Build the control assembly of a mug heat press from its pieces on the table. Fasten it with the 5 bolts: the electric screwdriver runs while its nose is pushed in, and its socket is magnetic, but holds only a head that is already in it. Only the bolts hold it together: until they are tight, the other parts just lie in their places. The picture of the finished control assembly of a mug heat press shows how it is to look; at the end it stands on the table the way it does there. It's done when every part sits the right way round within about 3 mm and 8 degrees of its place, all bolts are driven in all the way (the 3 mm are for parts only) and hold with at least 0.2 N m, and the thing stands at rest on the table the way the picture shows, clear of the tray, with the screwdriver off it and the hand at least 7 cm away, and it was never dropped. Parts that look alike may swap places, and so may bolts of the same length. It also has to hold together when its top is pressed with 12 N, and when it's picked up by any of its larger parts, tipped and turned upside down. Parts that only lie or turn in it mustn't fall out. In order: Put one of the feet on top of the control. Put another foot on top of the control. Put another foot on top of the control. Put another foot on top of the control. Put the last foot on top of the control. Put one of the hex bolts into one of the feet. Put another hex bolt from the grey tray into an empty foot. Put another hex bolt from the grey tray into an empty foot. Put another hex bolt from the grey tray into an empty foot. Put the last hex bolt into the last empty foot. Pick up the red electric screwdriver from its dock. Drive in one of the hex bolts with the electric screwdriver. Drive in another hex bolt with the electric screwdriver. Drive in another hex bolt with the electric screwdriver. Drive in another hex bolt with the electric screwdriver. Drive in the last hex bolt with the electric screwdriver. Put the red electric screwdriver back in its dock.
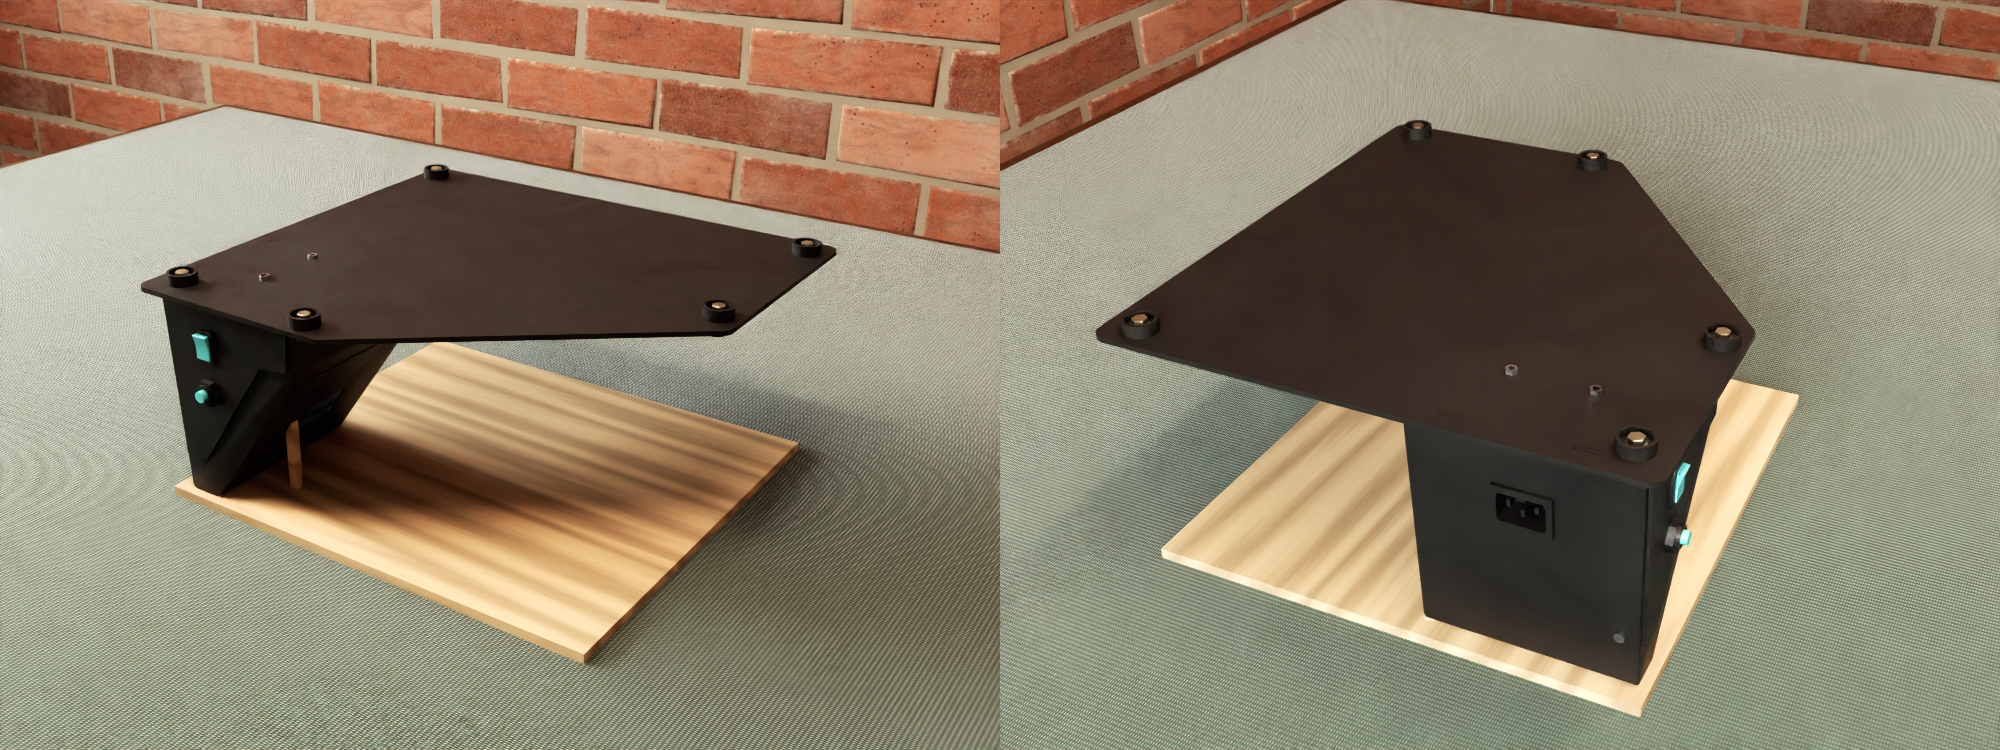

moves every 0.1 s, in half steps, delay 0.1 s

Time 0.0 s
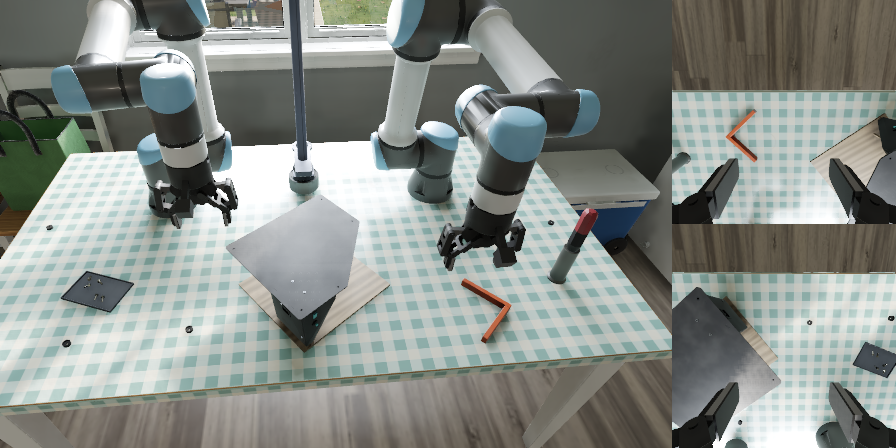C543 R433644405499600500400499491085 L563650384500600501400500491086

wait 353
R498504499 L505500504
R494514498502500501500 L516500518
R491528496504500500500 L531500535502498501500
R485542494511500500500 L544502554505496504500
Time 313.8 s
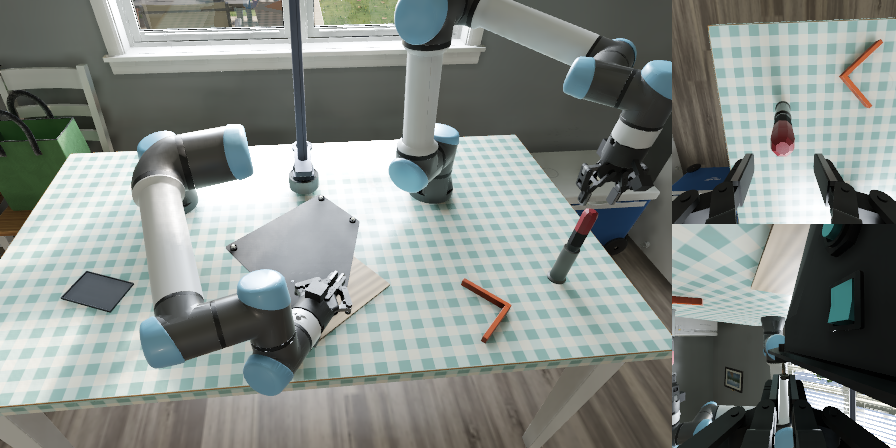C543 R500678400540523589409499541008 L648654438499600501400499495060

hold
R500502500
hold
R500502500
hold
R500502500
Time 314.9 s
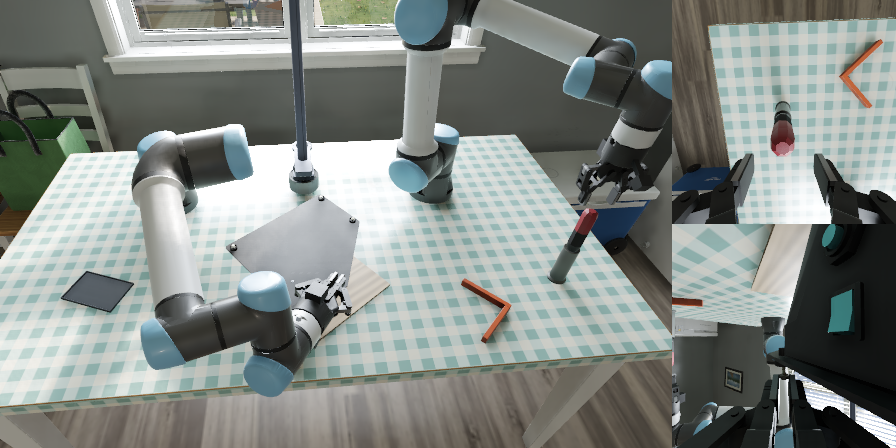C543 R500679400540523589409499541008 L648654438499600501400499495060

R500502500
R501502498
R501502498501500503500
R501500498503500503500
R500502500
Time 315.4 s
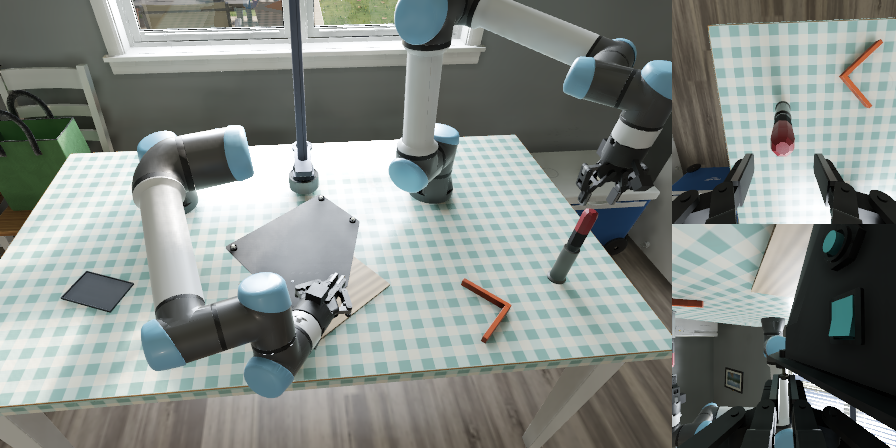C543 R500679399540524589409499541008 L648654438499600501400499495060

hold
hold
hold
R500502500
R500504500
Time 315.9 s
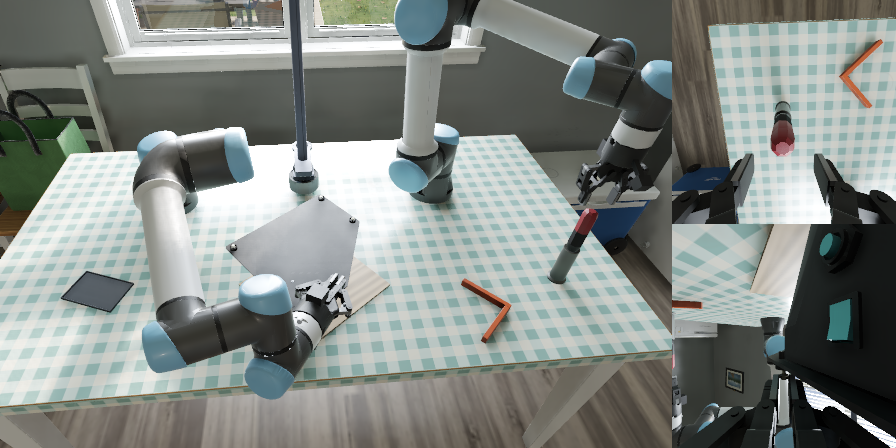C543 R500680399540523589409498541008 L648654438499600501400499495060

R500504500
hold
R500502500
hold
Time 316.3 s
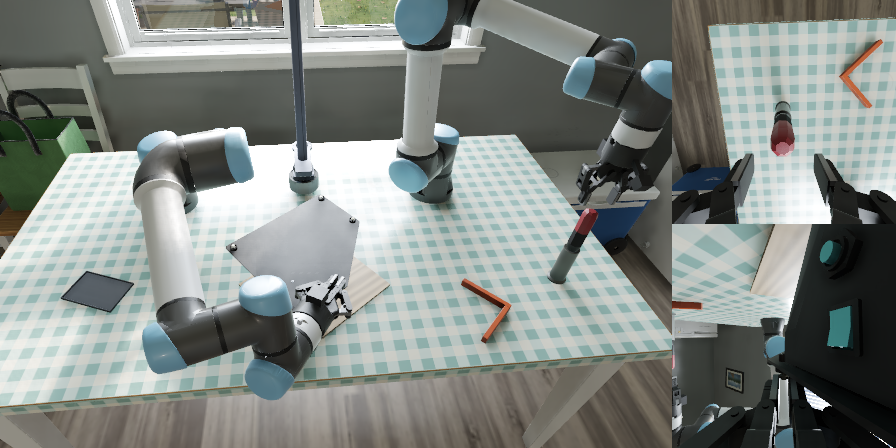C543 R500680399540523589409498541008 L648654438499600501400499495060

R500502500
hold
R500502500
R500502500
R500502500
hold
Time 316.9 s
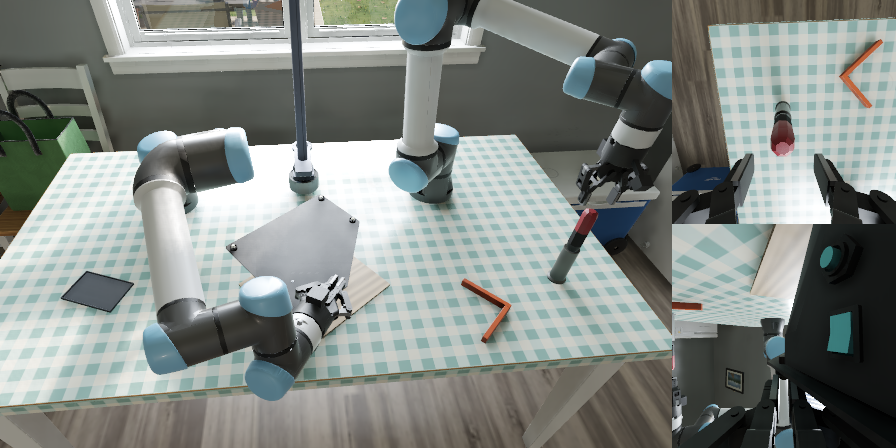C543 R500681399540523589409498541008 L648654438499600501400499495060

R500502500
hold
R500502500
hold
R500504500
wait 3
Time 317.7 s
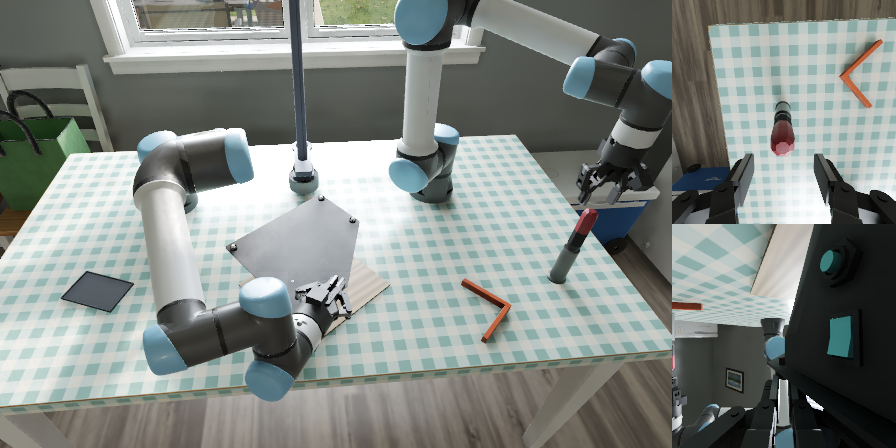C543 R500681399540523589409498541008 L648654438499600501400499495060

hold
hold
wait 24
L500504500
L501516498
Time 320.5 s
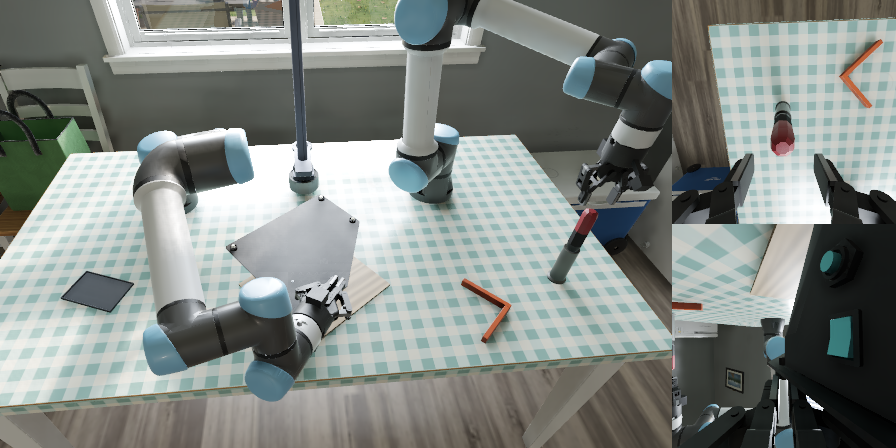C543 R500681399540523589409498541008 L648654438499600501400499495060

L502530496
L501540498
L503544499498502499500
L503544499
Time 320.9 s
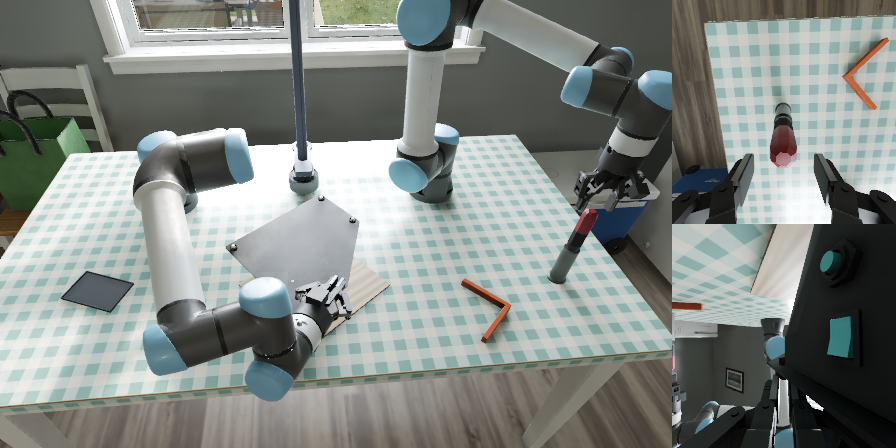C543 R500681399540523589409498541008 L648659437499600501400499495060

L500546500500502500500
L500544500
L500540500501502498500
L500532500
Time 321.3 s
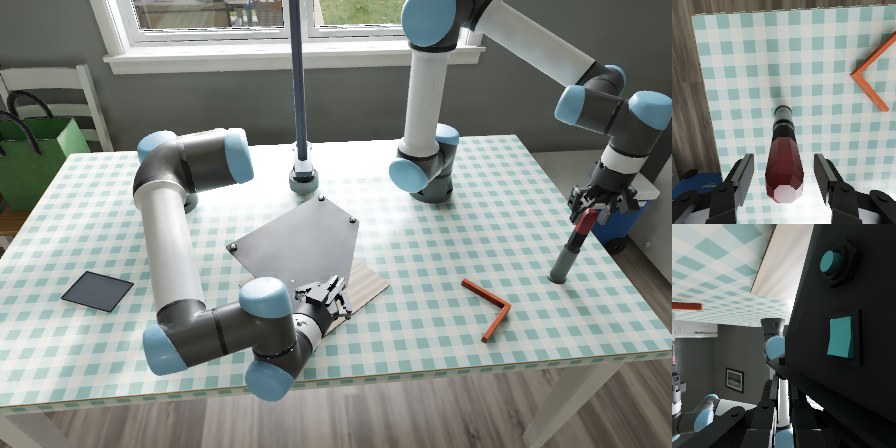C543 R500681399540523589409498541008 L649669437499600501400499496060

L500524500
L500516500
L500510500
hold
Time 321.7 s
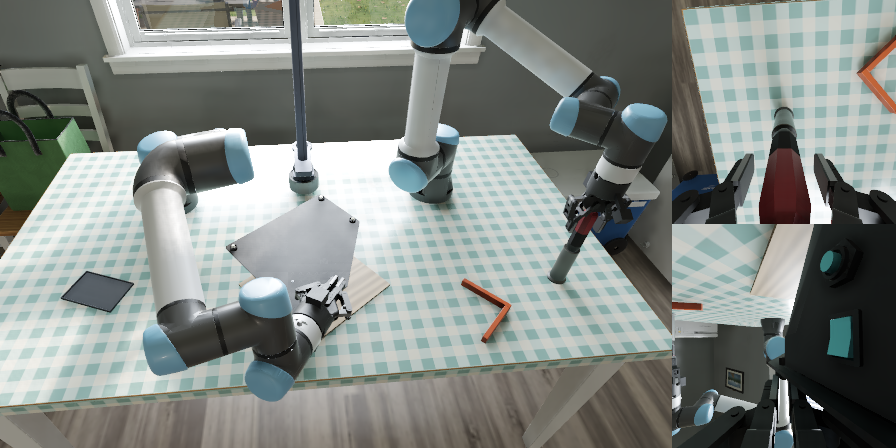C543 R500681399540523589409498541008 L648675437500600501400500497060

hold
L500500500500500500460
L500500500500500500460
L500500500500500500460
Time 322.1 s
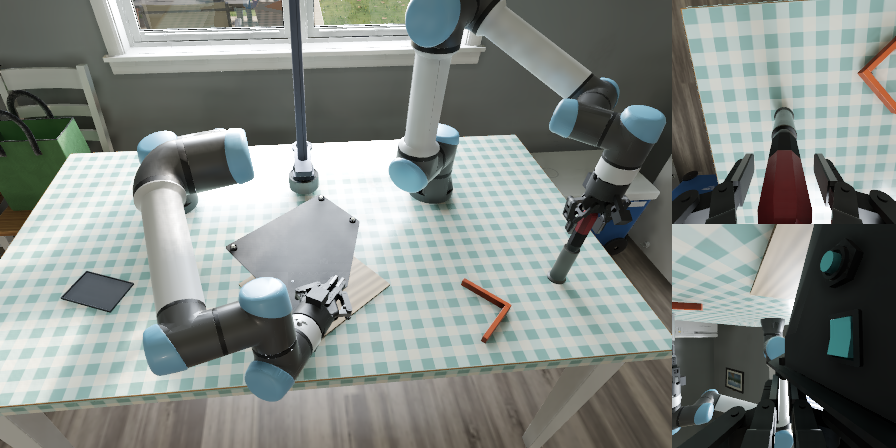C543 R500681399540523589409498541008 L648676437500600501400500497055

L500500500500500500466
hold
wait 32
R500502500500500500516
hold
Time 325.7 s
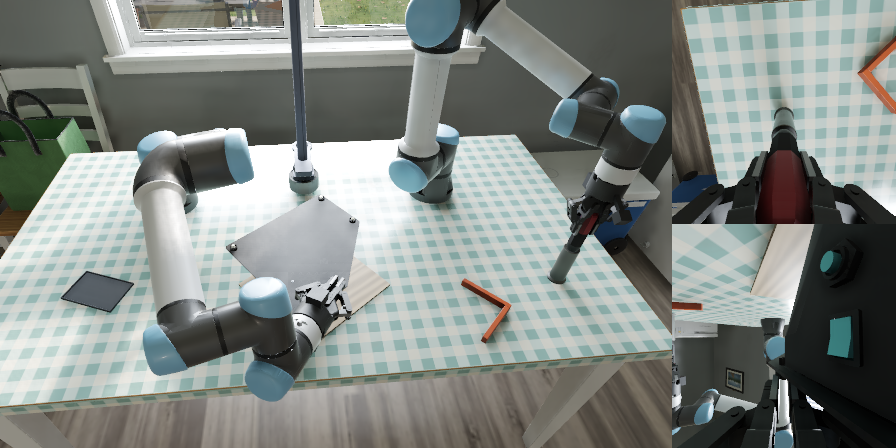C543 R500681399540523589409498541008 L648676437500600501400500497033

hold
hold
hold
R500490500 L500486500
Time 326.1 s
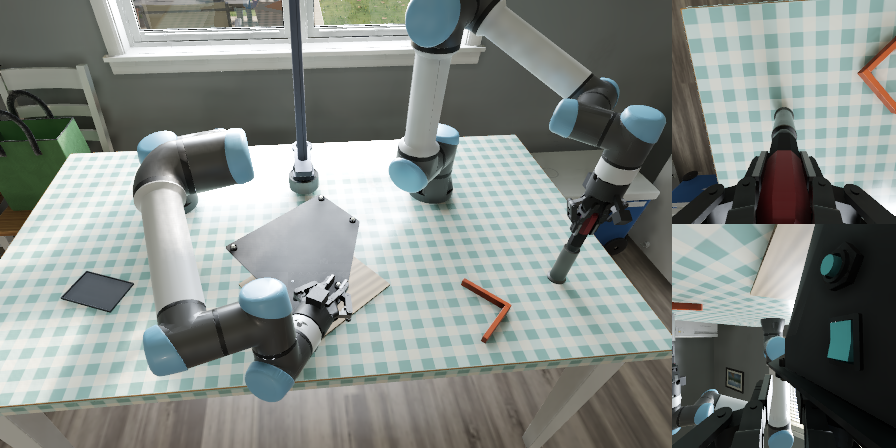C543 R500681399540523589409498541024 L648676437500600501400500497033

R500476500 L500470500
R489466500497500501500 L500450500
R474464500495500502500 L500442500
R452466501492500503500 L500440500
